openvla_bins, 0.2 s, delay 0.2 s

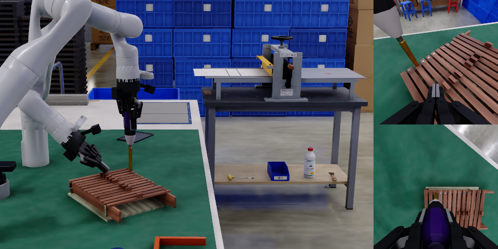R -186 -8 1865, 2 97 25, 59 19 -79, 34. L -274 136 1848, 71 68 18, -7 32 -94, 0. Camera 669, 0 -97 -24

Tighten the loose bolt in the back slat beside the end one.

128 128 128 128 128 128 71 128 128 128 128 128 128 1
